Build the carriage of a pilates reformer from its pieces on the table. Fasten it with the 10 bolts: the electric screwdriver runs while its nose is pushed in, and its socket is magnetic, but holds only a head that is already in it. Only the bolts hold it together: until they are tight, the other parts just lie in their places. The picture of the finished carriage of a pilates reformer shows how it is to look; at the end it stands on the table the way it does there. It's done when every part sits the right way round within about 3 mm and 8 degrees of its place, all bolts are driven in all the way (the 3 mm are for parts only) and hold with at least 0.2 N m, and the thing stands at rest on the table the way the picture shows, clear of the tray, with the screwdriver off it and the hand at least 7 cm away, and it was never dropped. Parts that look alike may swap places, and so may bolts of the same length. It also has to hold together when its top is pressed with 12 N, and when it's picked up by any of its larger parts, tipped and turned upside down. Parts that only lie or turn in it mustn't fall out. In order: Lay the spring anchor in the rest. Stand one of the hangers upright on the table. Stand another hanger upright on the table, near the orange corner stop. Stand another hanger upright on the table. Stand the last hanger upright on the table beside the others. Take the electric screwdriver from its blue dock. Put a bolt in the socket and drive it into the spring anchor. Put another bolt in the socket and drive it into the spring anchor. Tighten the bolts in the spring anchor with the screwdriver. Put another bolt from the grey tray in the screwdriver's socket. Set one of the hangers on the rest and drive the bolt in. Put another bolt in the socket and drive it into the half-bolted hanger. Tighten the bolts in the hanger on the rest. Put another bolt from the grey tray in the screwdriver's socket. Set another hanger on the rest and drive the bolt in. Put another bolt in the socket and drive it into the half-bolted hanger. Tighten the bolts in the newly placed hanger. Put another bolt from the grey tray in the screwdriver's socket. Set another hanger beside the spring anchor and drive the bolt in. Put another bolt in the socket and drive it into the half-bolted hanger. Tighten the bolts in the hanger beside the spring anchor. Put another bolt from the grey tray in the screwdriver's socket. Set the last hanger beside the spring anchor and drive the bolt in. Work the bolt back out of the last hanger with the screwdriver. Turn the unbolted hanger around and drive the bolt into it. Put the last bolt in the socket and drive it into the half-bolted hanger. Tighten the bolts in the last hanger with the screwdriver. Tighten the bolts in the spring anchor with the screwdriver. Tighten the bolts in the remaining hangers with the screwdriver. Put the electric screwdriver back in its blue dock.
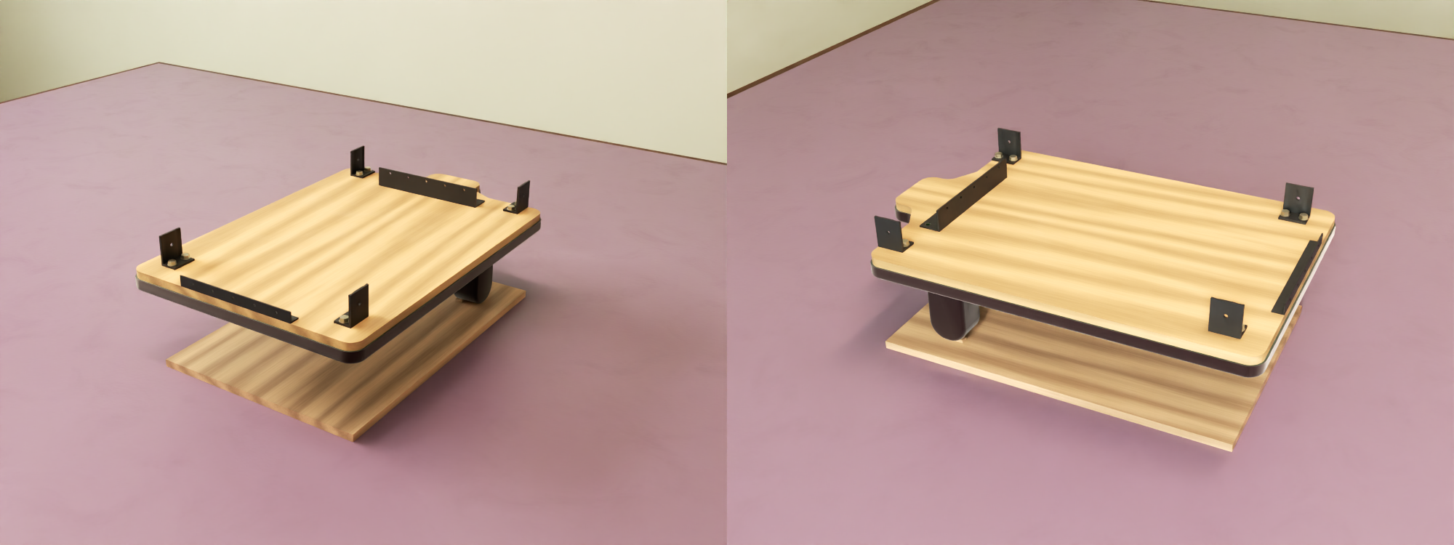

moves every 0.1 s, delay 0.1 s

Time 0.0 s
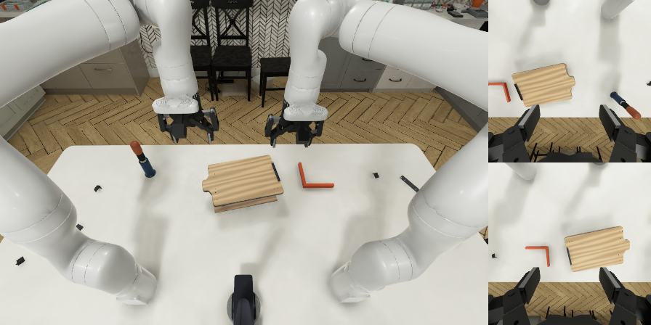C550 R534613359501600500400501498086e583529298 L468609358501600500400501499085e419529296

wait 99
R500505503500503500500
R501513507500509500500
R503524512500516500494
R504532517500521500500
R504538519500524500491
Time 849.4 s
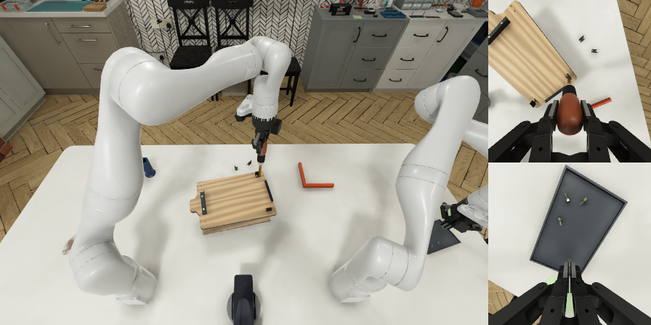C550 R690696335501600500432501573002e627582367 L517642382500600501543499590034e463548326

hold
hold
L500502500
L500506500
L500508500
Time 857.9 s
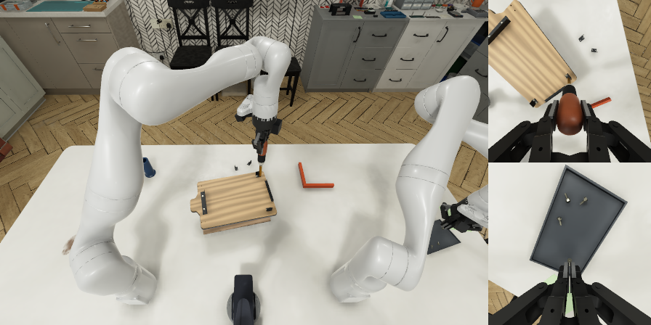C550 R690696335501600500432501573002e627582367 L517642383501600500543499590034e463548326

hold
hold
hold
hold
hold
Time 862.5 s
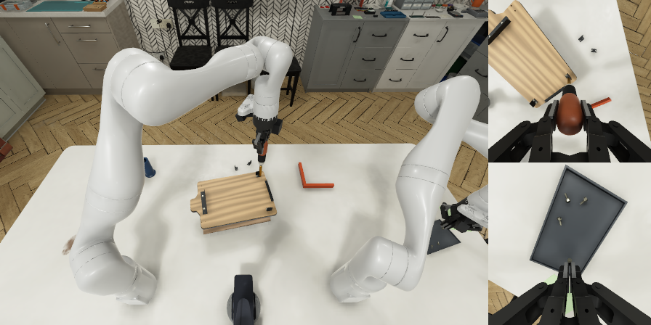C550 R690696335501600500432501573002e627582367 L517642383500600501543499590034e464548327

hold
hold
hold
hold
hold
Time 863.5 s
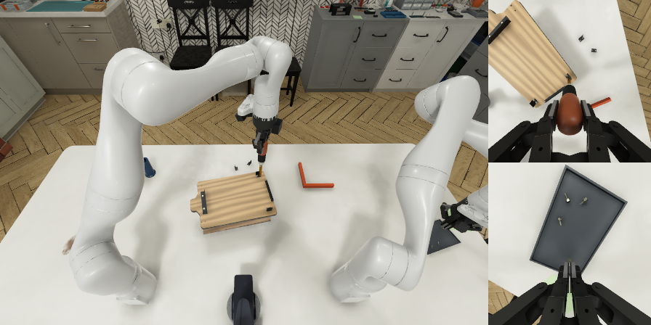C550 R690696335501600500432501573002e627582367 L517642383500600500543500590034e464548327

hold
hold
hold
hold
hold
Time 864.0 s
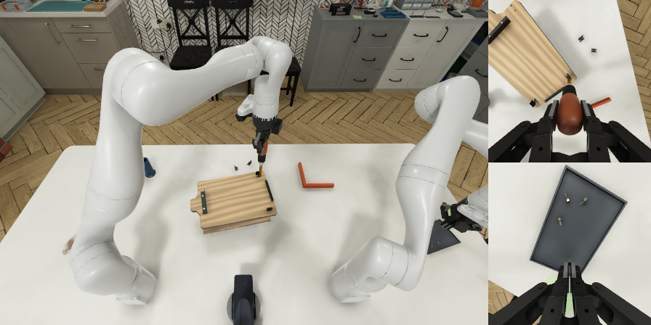C550 R690696335501600500432501573002e627582367 L517642383500600500543499590034e464548327

hold
hold
hold
hold
hold
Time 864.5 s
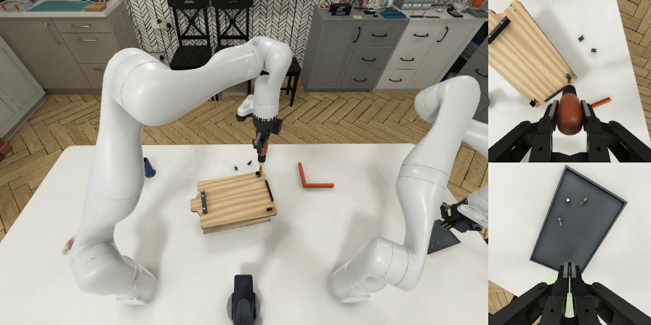C550 R690696335501600500432501573002e627582367 L517642383500600501543499590034e464548327

hold
hold
hold
hold
hold
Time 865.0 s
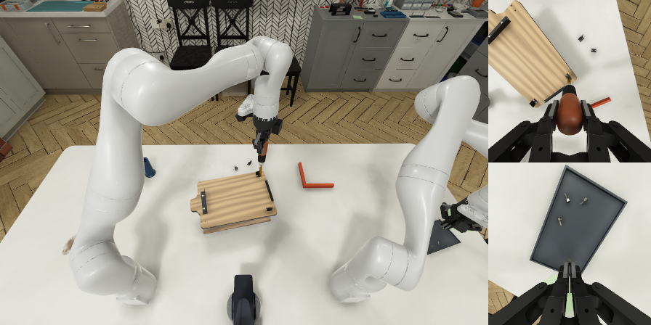C550 R690696335501600500432501573002e627582367 L517642383500600501543499590034e464548327

hold
hold
hold
hold
hold
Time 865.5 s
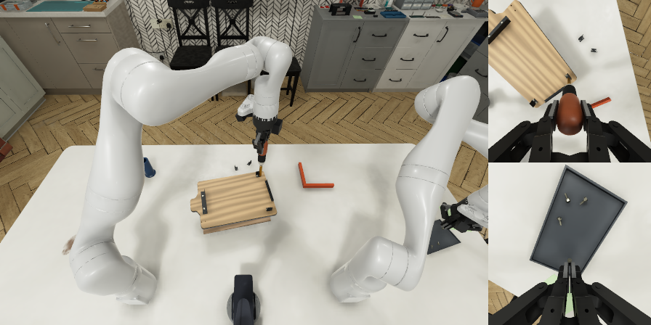C550 R690696335501600500432501573002e627582367 L517642383500600501543499590034e464548327

hold
L500500500499498501500
L500499500499496501500
L500499500500496500500
L500498500500496500500
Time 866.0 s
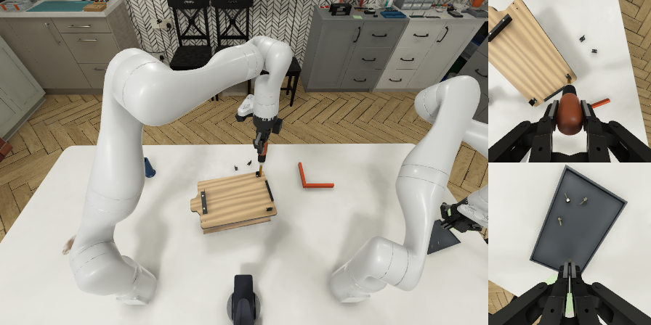C550 R690696335501600500432501573002e627582367 L517642383500600500539500592034e464548327

L500497500500499501500
L500496499500503501500
L500495499500501500500
L500494499499497500500
L500495500
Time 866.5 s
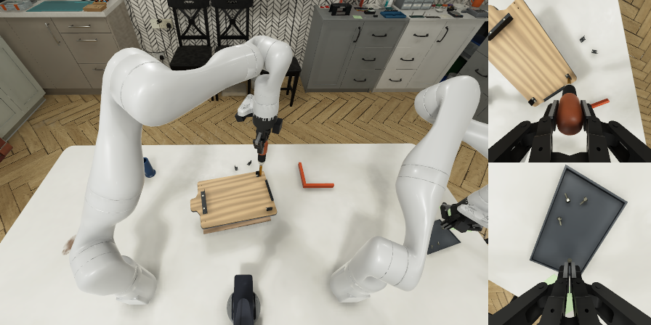C550 R690696335501600500432501573002e627582367 L517641383500600501539499592034e464548326

hold
hold
hold
hold
hold
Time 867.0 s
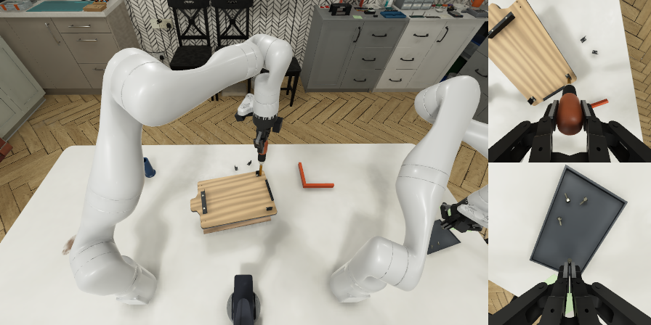C550 R690696335501600500432501573002e627582367 L517641383500600500537499593034e464548326

hold
hold
hold
hold
hold
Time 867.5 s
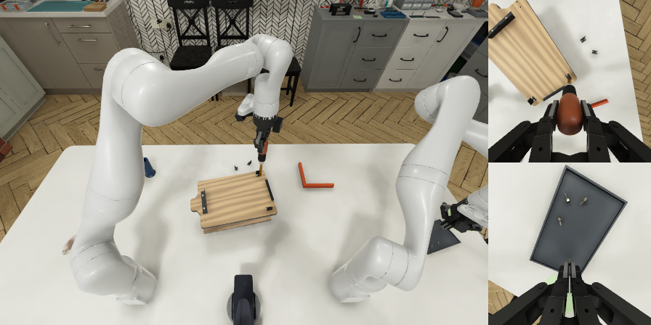C550 R690696335501600500432501573002e627582367 L518641383500600501537499593034e464548326

hold
hold
hold
hold
hold
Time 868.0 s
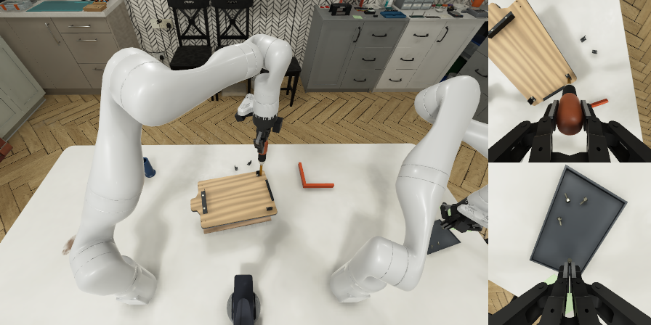C550 R690696335501600500432501573002e627582367 L518641383501600500537499593034e464548326

hold
hold
hold
hold
hold
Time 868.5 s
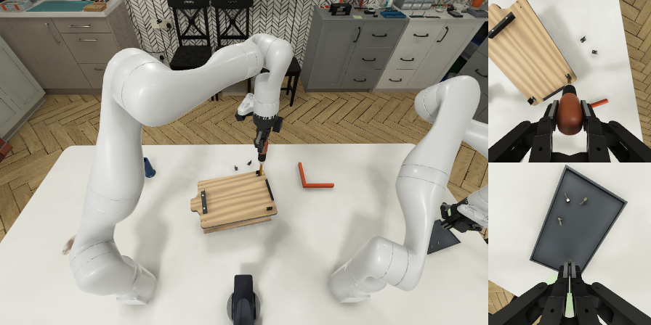C550 R690696335501600500432501573002e627582367 L518640383500600500537499593034e464548326

hold
hold
hold
hold
hold
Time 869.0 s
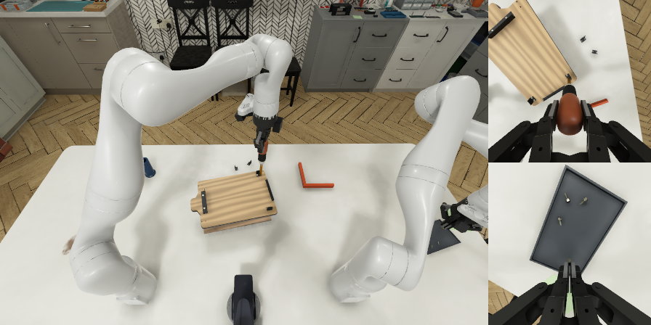C550 R690696335501600500432501573002e627582367 L518641383501600501537499593034e464548326

hold
hold
hold
hold
hold
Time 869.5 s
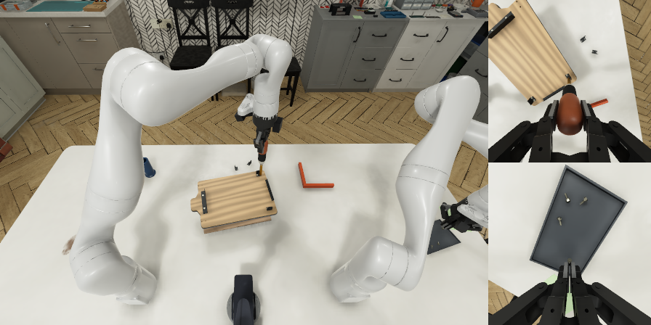C550 R690696335501600500432501573002e627582367 L517641383501600501537499593034e464548326

hold
hold
hold
hold
hold
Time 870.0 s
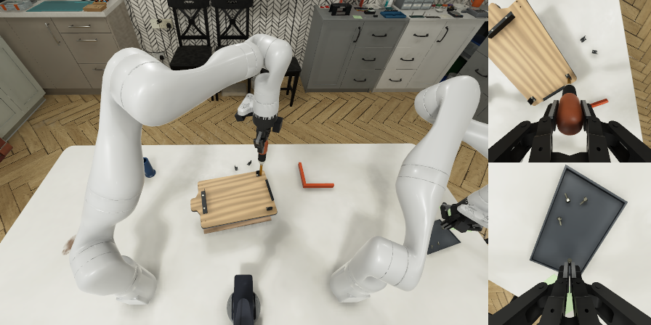C550 R690696335501600500432501573002e627582367 L517641383501600501537499593034e464548326

hold
hold
hold
hold
L500500500
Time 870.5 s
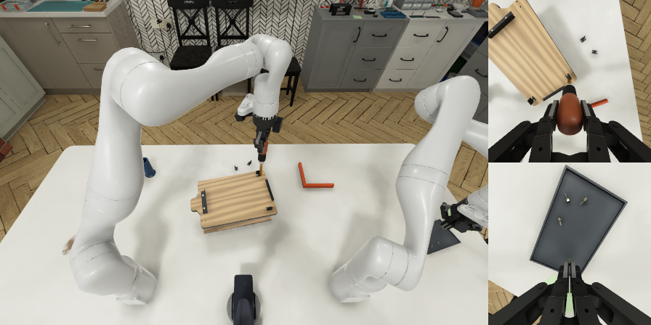C550 R690696335501600500432501573002e627582367 L517640383501600501537499593034e464548326

L500502500
L499503500
L499501499
L499500499
hold
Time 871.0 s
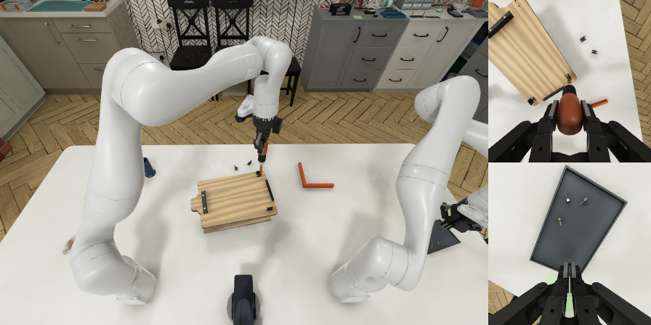C550 R690696335501600500432501573002e627582367 L518642383501600501537499593034e464548326

hold
hold
hold
hold
hold
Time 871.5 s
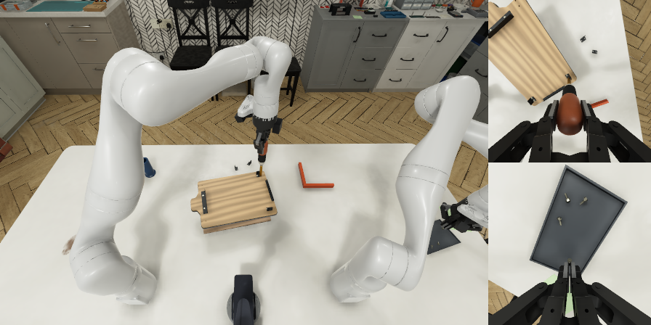C550 R690696335501600500432501573002e627582367 L518642383501600501537499593034e464548326

hold
hold
hold
hold
hold
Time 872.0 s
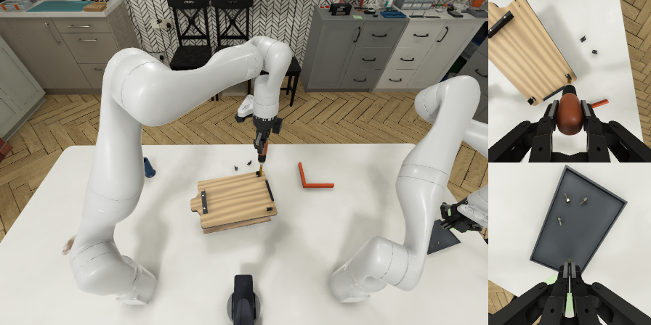C550 R690696335501600500432501573002e627582367 L517642383501600501537499593034e464548326

hold
hold
hold
hold
hold
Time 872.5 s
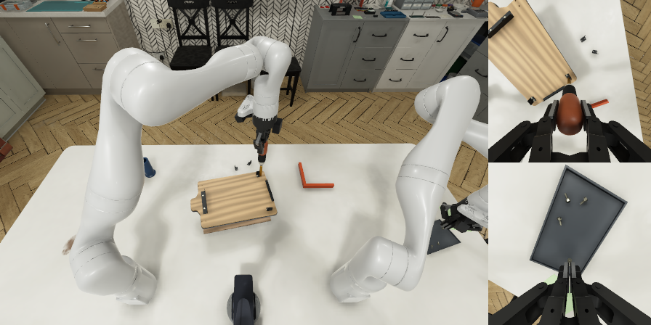C550 R690696335501600500432501573002e627582367 L517642383501600501537499593034e464548326

hold
L500500500499502501500
L501500500499504501500
L501500500499500501500
L500500500500493501500
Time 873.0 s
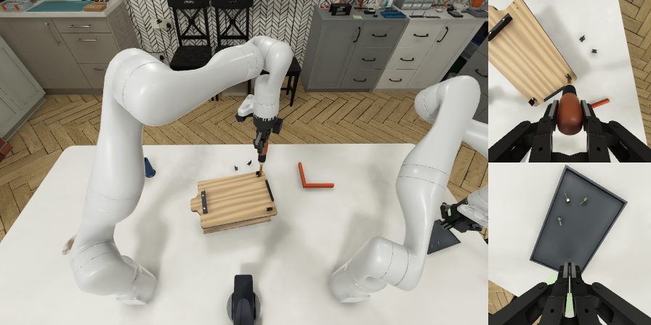C550 R690696335501600500432501573002e627582367 L518642383500600500539500592034e464548327

L500499500500495500500
L500499500500503500500
L500498500500503500500
L500497500500496501500
L500497500499497501500
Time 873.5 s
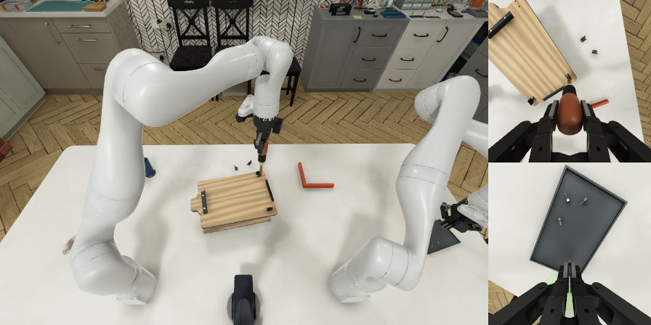C550 R690696335501600500432501573002e627582367 L518642383500600501536499593034e464548326

L500496500499504500500
L500496500
L500495500500499500500
L500495500500496501500
hold
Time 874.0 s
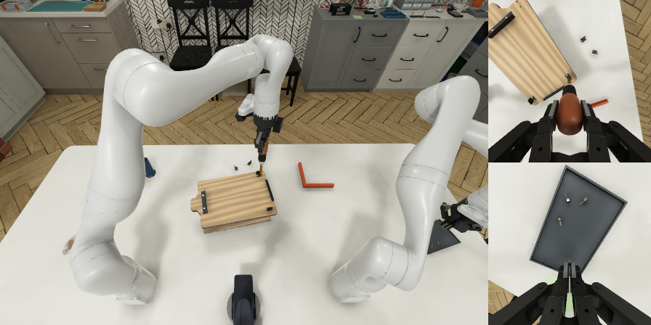C550 R690696335501600500432501573002e627582367 L518640383500600500536500593034e464548327

L500500500
hold
hold
hold
L500499500500500499500
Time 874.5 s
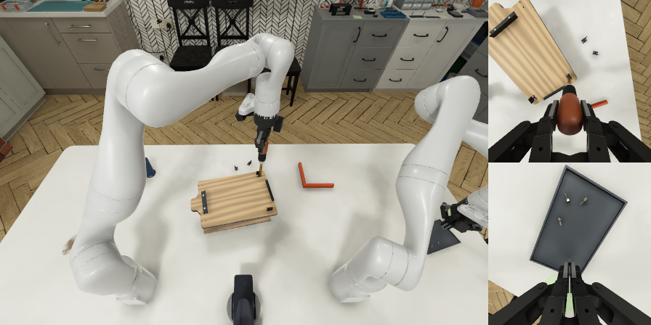C550 R690696335501600500432501573002e627582367 L518640383499600500534500594034e465549327

hold
hold
hold
hold
hold
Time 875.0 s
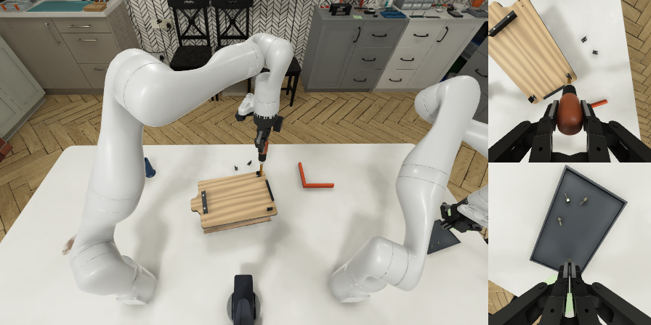C550 R690696335501600500432501573002e627582367 L518640383500600500534500594034e464548327

hold
hold
hold
hold
hold
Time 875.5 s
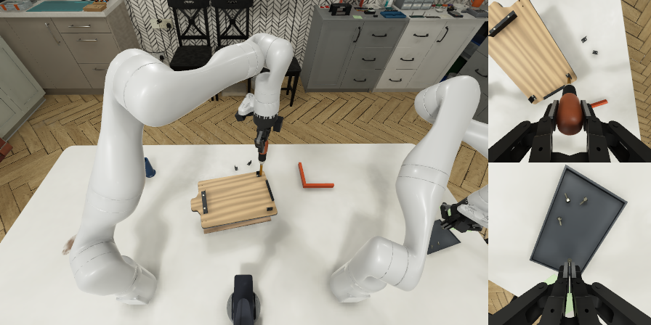C550 R690696335501600500432501573002e627582367 L518640383500600500534500594034e464548327

hold
hold
hold
hold
hold
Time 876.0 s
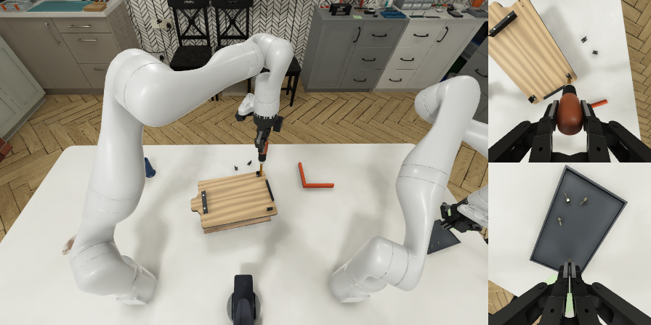C550 R690696335501600500432501573002e627582367 L518640383500600500534500594034e464548327

hold
hold
hold
hold
hold
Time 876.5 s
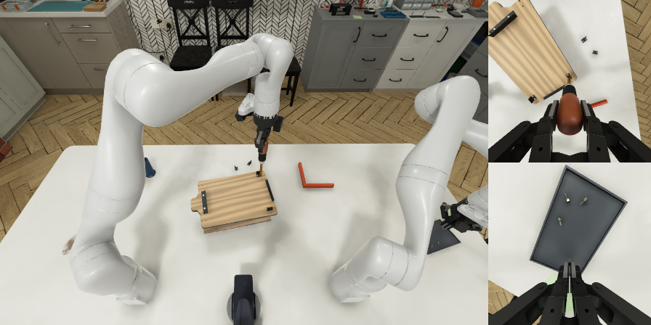C550 R690696335501600500432501573002e627582367 L518640383500600500534500594034e464548327

hold
hold
hold
hold
hold
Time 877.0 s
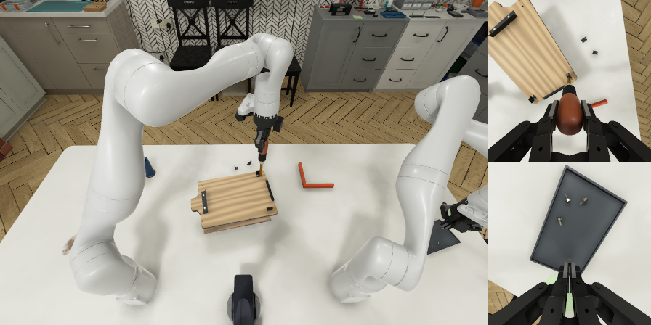C550 R690696335501600500432501573002e627582367 L518640383500600500534500594034e464548327

hold
hold
hold
hold
hold
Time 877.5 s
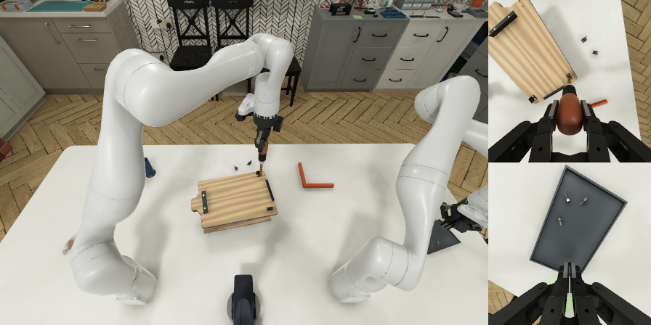C550 R690696335501600500432501573002e627582367 L518640383500600500534500594034e464548327

hold
hold
hold
hold
hold
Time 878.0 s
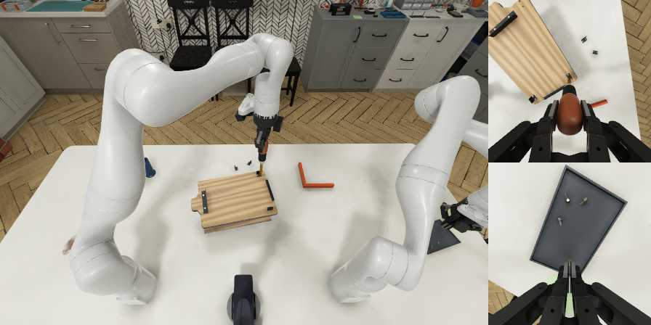C550 R690696335501600500432501573002e627582367 L518640383500600500534500594034e464548327

hold
hold
hold
hold
hold
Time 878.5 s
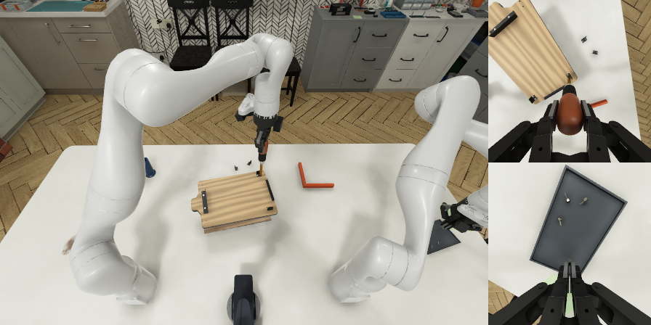C550 R690696335501600500432501573002e627582367 L518640383500600500534500594034e464548327

hold
hold
hold
hold
hold
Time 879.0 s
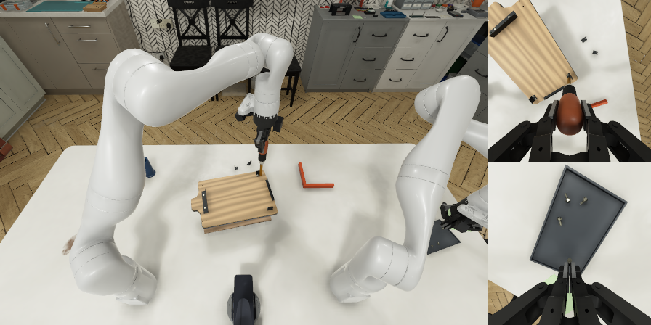C550 R690696335501600500432501573002e627582367 L518640383500600500534500594034e464548327

hold
hold
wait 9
L498499500
L495499500
L493500501
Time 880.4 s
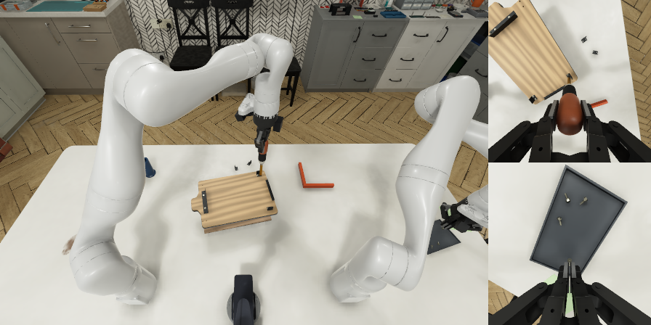C550 R690696335501600500432501573002e627582367 L518640383500600500535500594034e464548327

L494501501
L496501501
L499501501
hold
hold
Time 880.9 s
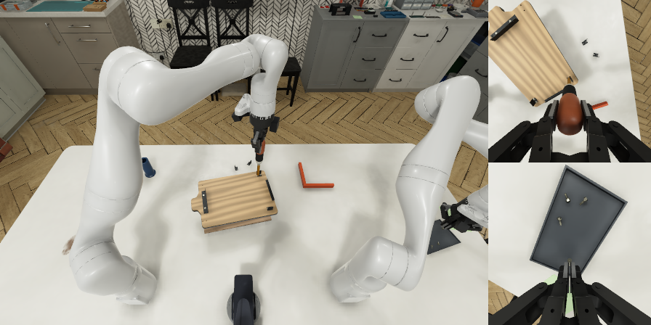C550 R690696335501600500432501573002e627582367 L515641383500600500534500594034e463547326

L500501501501500500500
hold
L500501500
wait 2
L500502500
L500504500
L500508500
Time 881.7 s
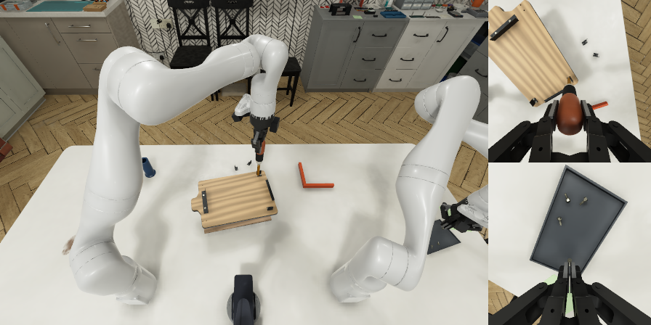C550 R690696335501600500432501573002e627582367 L515641383500600500535500594034e463547326

L500510500
hold
L500505500
L499502500
L500500501
